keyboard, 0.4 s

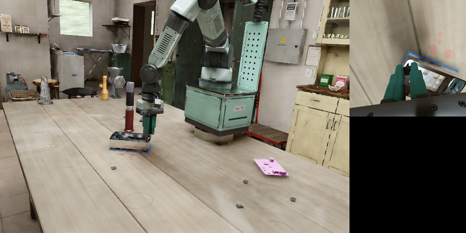R -76 333 960, 0 100 0, -85 0 -53, 14. Camera 420, 2 27 96, 100 -8 0

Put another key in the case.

> a49 f6 w19 e27 x4
